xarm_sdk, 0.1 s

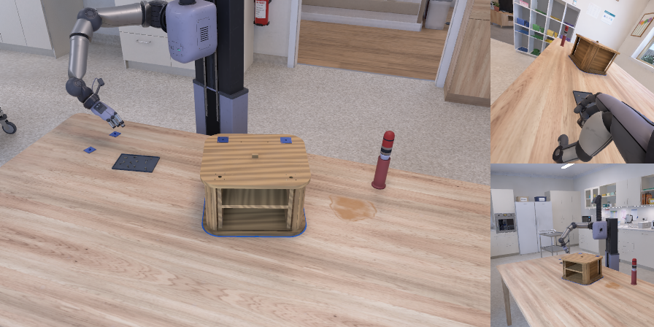R 432 15 83, -45 1 -89, 1 100 1, 28, tips 13 11 90, 13 68 91, 5 37 62, -8 34 56. Base. Camera 1191 1378 912, -61 -57 -56, -69 73 1
arm.set_servo_cartesian([432.0, 15.1, 82.7, 179.5, -26.9, 179.6])
arm.set_gripper_position(300)
arm.move_thumb(13.2, 11.1, 90.4)
arm.move_index(13.0, 67.6, 91.1)
arm.move_middle(5.4, 36.6, 62.2)
arm.move_ring(-8.4, 33.9, 55.5)
base.move(0.0, 0.0, 0.0)

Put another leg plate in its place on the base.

arm.set_servo_cartesian([440.9, -32.0, 41.4, 179.9, -27.2, 190.9])
arm.move_thumb(13.1, 10.6, 90.0)
arm.move_index(12.8, 67.7, 91.1)
arm.move_middle(5.4, 36.6, 62.3)
arm.move_ring(-8.4, 34.1, 55.6)
base.move(0.1, -0.1, 0.0)
